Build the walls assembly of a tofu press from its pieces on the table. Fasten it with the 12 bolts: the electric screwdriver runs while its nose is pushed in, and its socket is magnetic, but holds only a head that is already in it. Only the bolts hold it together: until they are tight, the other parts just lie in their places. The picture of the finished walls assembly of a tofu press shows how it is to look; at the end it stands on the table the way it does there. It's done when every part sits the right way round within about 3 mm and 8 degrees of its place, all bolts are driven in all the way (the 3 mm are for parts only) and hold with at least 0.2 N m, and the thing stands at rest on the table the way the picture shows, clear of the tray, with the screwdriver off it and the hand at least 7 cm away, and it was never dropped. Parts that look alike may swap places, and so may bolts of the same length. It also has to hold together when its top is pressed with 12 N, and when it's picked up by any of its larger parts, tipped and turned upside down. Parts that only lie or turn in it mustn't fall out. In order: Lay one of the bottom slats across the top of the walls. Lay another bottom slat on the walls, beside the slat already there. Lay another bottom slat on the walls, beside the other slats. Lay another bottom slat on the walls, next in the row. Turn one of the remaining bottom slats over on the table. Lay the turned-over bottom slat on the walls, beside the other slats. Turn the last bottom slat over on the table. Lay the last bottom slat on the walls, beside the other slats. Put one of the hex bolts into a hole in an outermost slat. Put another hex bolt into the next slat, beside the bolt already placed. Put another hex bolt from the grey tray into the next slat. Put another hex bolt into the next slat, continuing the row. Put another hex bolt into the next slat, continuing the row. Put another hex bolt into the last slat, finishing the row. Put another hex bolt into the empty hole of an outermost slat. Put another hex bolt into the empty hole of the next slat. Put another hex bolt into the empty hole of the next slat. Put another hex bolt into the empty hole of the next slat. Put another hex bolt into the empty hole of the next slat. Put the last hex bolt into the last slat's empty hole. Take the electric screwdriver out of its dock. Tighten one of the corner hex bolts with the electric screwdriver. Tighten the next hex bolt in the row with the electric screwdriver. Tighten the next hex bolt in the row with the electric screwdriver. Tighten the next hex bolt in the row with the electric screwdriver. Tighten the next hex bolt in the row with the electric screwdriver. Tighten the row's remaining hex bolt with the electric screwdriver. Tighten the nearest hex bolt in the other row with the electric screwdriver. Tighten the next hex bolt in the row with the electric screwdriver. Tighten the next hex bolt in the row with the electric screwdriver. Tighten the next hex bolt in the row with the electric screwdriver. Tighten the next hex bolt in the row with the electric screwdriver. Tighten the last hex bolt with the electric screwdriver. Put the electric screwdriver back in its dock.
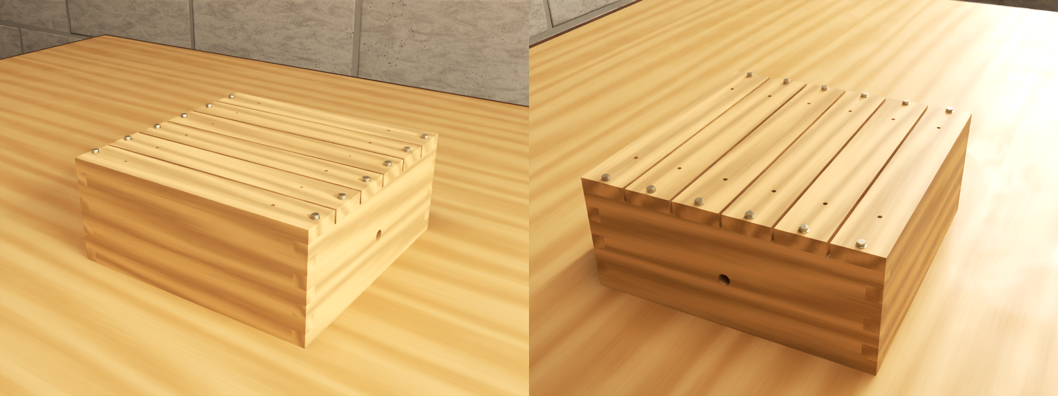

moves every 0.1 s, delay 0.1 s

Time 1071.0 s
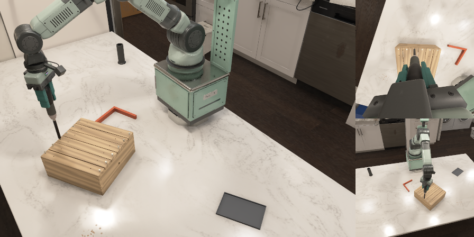C538 R390662475502600500517500598034e455572511

R500506500
R500506500
R500506500
R500506500
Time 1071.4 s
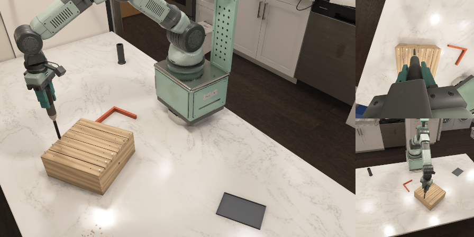C538 R390662475502600500517500598034e455572511

hold
hold
R500505501
hold
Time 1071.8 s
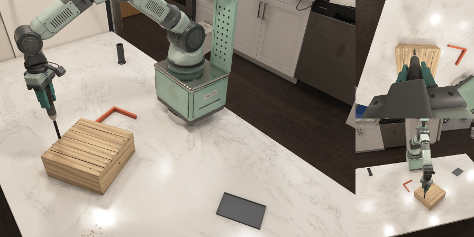C538 R390662475502600500517500598034e455572511

hold
R500506500
hold
R500505500
